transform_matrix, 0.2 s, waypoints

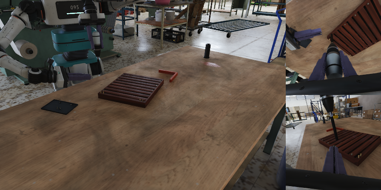R 446 -49 96, 1 98 -21, 97 -6 -25, 2. L 451 17 255, 45 -4 -89, 0 100 -5, 37. Base. Camera 1524 -322 559, -77 44 -47, 49 87 0
right matrix: 0.260 0.966 0.009 0.446 0.205 -0.064 0.977 -0.049 0.944 -0.252 -0.215 0.096; gripper: 0.002
left matrix: -0.892 -0.002 0.452 0.451 -0.025 0.999 -0.045 0.017 -0.451 -0.051 -0.891 0.255; gripper: 0.037
base: 0.000 0.000 0.000

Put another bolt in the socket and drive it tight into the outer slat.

right matrix: 0.074 0.997 -0.002 0.441 0.134 -0.008 0.991 -0.032 0.988 -0.074 -0.135 0.100; gripper: 0.000
left matrix: -0.918 -0.003 0.397 0.448 -0.013 1.000 -0.022 0.014 -0.397 -0.025 -0.917 0.267; gripper: 0.000
